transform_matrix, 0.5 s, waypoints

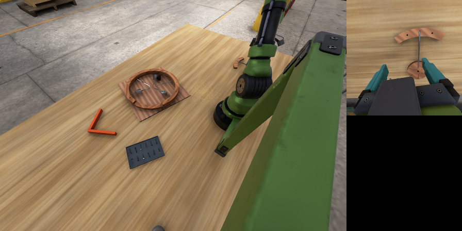R 77 -421 78, 1 1 -100, 13 -99 -1, 94. Camera 23 444 534, 34 -44 -83, -79 -61 0
matrix: 0.991 0.131 0.008 0.077 0.131 -0.991 0.010 -0.421 0.009 -0.009 -1.000 0.078; gripper: 0.094

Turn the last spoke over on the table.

matrix: 1.000 0.018 0.001 0.047 0.018 -1.000 -0.002 -0.472 0.001 0.002 -1.000 0.069
